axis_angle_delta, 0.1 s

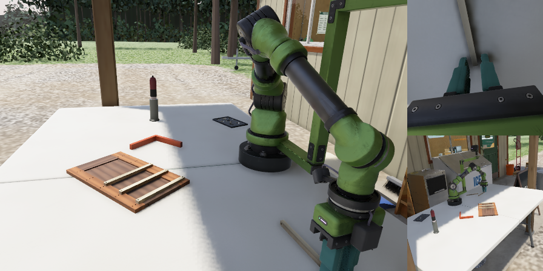R 88 474 19, 1 0 -100, -99 -10 -1, 22. Camera 393 787 382, -22 -92 -33, -97 22 2

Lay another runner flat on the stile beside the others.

position: 0.0 0.0 -0.2; rotation: -0.10 0.13 0.99 0.2; gripper: 0.0
